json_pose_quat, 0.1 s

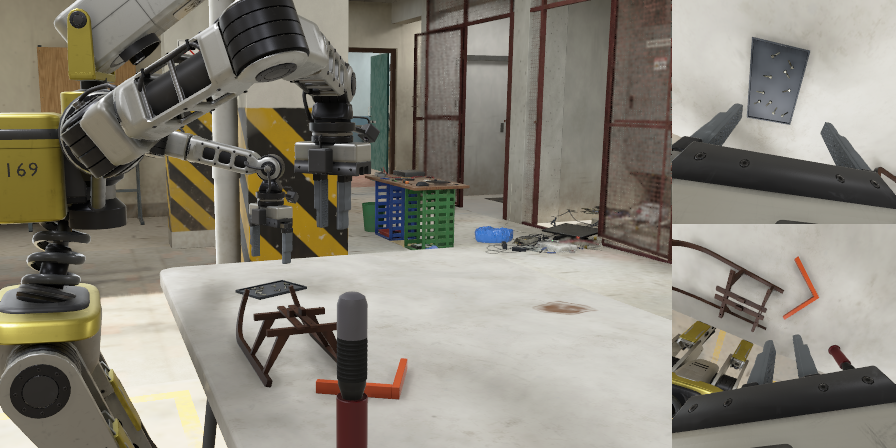R 379 -200 272, 0 0 -100, 64 -77 0, 26. L 425 400 96, -2 -1 -100, 40 -92 1, 110. Base. Camera 27 -1250 447, 32 93 -16, 95 -32 0
{"right": {"position": [0.379, -0.200, 0.272], "rotation": [0.001, -0.940, -0.341, 0.000], "gripper": 0.026}, "left": {"position": [0.425, 0.400, 0.096], "rotation": [0.005, 0.979, 0.205, -0.010], "gripper": 0.110}, "base": [0.000, 0.000, 0.000]}

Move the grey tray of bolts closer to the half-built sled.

{"right": {"position": [0.380, -0.200, 0.271], "rotation": [0.001, -0.940, -0.342, 0.000]}, "left": {"position": [0.428, 0.428, 0.072], "rotation": [0.002, 0.977, 0.213, -0.004]}}
